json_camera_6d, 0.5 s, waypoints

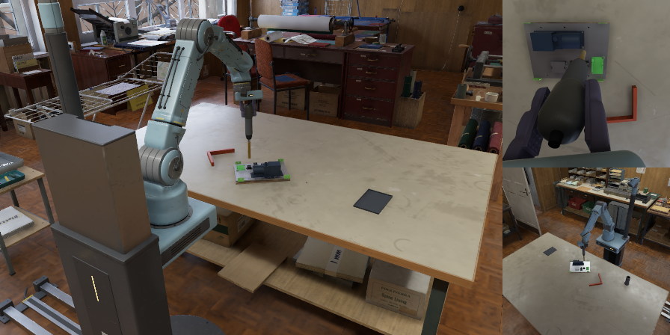R -26 -208 1566, 9 97 20, -95 15 -27, 34. Base. Camera 1543, -2 -90 -44
{"arm": {"position": [-0.026, -0.208, 1.566], "rotation": [0.293, 0.168, -0.941, -0.952, 0.146, -0.270], "gripper": 0.034}, "base": [0.000, 0.000, 0.000]}

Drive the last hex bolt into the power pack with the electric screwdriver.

{"arm": {"position": [0.042, -0.149, 1.497], "rotation": [0.647, 0.073, -0.759, -0.739, 0.308, -0.600], "gripper": 0.020}, "base": [0.000, 0.000, 0.000]}
